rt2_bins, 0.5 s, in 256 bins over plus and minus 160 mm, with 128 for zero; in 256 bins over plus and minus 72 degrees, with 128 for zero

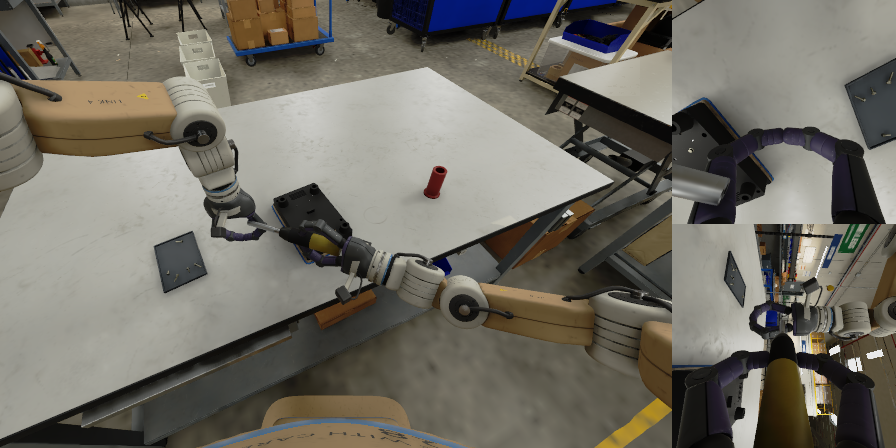R 419 72 154, 40 92 3, -1 -2 100, 23, tips 0 -21 130, 0 18 130. L 466 205 79, 0 0 -100, -7 100 0, 0, tips 0 6 129, 0 -6 130. Base. Head 0 50. Camera 102 0 574, 64 0 -77, 0 -100 0

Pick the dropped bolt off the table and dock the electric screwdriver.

0 130 132 128 128 128 128 238 128 128 128 128 128 128 129 130 145 128 128 67 254 128 128 128 128 128 128 128 128 128 128 128
